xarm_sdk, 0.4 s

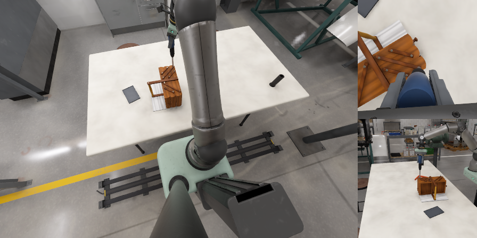R 672 -13 331, 13 23 -96, 87 -49 0, 34. Base. Camera -11 134 799, 39 -11 -91, -28 -96 0
arm.set_servo_cartesian([672.0, -13.3, 331.0, 179.9, -15.4, 60.5])
arm.set_gripper_position(265)
base.move(0.0, 0.0, 0.0)

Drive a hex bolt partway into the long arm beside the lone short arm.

arm.set_servo_cartesian([671.6, -12.4, 334.0, 179.7, -15.4, 65.2])
arm.set_gripper_position(188)
